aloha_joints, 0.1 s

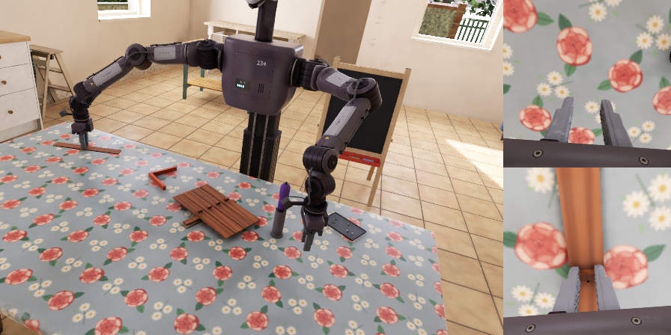R joints 68 74 -133 38 -34 40 -30, 273 -751 19, 0 1 -100, -95 -33 0, 17. L joints 97 47 -128 71 -59 15 -130, 544 386 101, 0 0 -100, -92 -39 0, 31. Torso joints 764. Base. Camera 1414 464 781, -84 -28 -46, -37 92 12
[1.692, 0.813, -2.239, 1.241, -1.033, 0.259, -2.274, 0.28, 1.187, 1.288, -2.322, 0.664, -0.596, 0.701, -0.532, 0.15, 0.764, 0.000, 0.000, 0.000]

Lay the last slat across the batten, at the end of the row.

[1.691, 0.813, -2.239, 1.241, -1.033, 0.259, -2.274, 0.28, 1.217, 1.298, -2.330, 0.676, -0.621, 0.692, -0.551, 0.00, 0.764, 0.000, 0.000, 0.000]
